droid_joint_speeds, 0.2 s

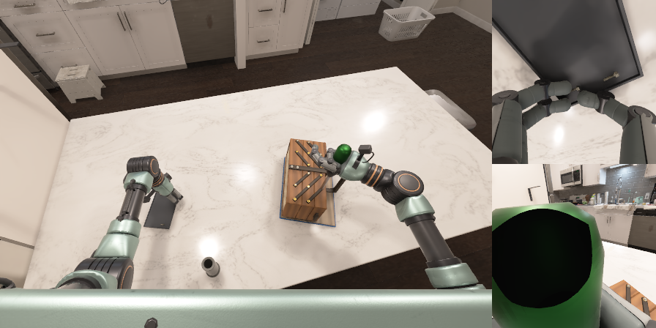R joints -10 34 105 118 -48 6, 504 -193 299, 57 82 -4, 82 -57 -1, 0, tips 0 6 136, 12 -31 59, -12 -31 61. L joints 12 10 75 16 -83 -133, 496 290 4, 7 -10 -99, 64 77 -3, 6, tips 0 12 128, 12 -11 130, -12 -11 130. Torso joints 796. Base. Head 0 56. Camera 122 1 786, 56 0 -83, 0 -100 0

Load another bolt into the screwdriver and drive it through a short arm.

[0.00, 0.00, -0.01, 0.00, 0.00, 0.00, 1.00, 0.000, 0.000, 0.000, 0.000, 0.000, 0.000, 0.000, 0.000, 0.000, 0.01, 0.00, 0.03, 0.00, -0.03, 0.01, 0.95, 0.000, 0.000, 0.000, 0.000, 0.000, 0.000, 0.000, 0.000, 0.000, 0.000, 0.000, 0.000, 0.00, 0.00, 0.00]
